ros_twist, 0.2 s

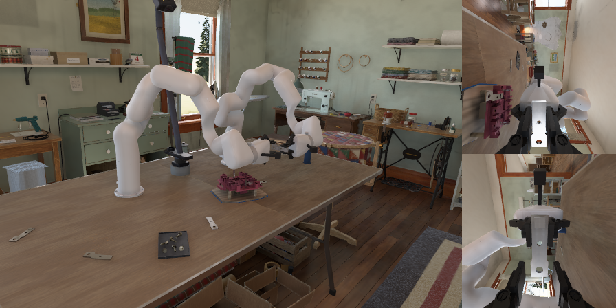R 448 164 963, -5 100 2, 1 2 -100, 40. L 501 207 963, 0 -100 -1, 0 -1 100, 19. Camera 1310 -1024 1345, -66 70 -28, 72 69 3

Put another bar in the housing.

right_twist: {linear: {x: 0.000, y: -0.001, z: -0.002}, angular: {x: 0.00, y: 0.04, z: 0.01}}
right_gripper: {position: 0.009}
left_twist: {linear: {x: 0.000, y: 0.000, z: 0.000}, angular: {x: 0.00, y: 0.00, z: 0.00}}
left_gripper: {position: 0.009}
